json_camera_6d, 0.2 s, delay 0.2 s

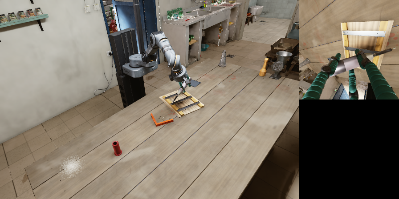R 261 -92 1314, 38 48 79, -27 88 -40, 52. Base. Camera 1657, -10 -81 -58
{"arm": {"position": [0.261, -0.092, 1.314], "rotation": [0.884, 0.059, -0.465, -0.269, 0.876, -0.400], "gripper": 0.052}, "base": [0.000, 0.000, 0.000]}

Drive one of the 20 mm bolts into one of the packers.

{"arm": {"position": [0.285, -0.155, 1.343], "rotation": [0.849, -0.068, -0.524, -0.028, 0.985, -0.173], "gripper": 0.012}, "base": [0.000, 0.000, 0.000]}
